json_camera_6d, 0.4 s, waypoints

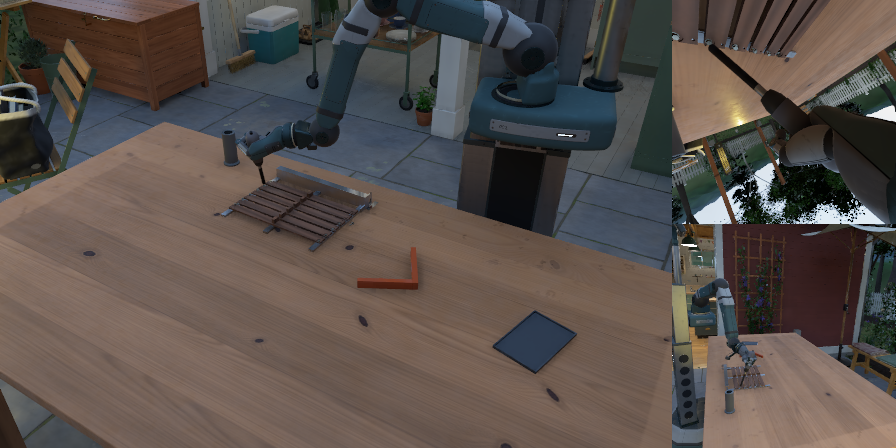R -251 -228 1622, -75 -44 49, -62 72 -30, 0, tips 35 63 103, 20 37 68, 5 36 70. Base. Camera 880, -1 -83 -55
{"arm": {"position": [-0.251, -0.228, 1.622], "rotation": [0.226, 0.529, 0.818, -0.623, 0.724, -0.297], "gripper": 0.000, "thumb": [0.035, 0.063, 0.103], "index": [0.020, 0.037, 0.068], "middle": [0.005, 0.036, 0.070]}, "base": [0.000, 0.000, 0.000]}

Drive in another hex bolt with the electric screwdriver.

{"arm": {"position": [-0.250, -0.231, 1.624], "rotation": [0.230, 0.547, 0.805, -0.627, 0.716, -0.307], "gripper": 0.000, "thumb": [0.035, 0.065, 0.102], "index": [0.020, 0.046, 0.058], "middle": [0.006, 0.043, 0.057]}, "base": [0.000, 0.000, 0.000]}
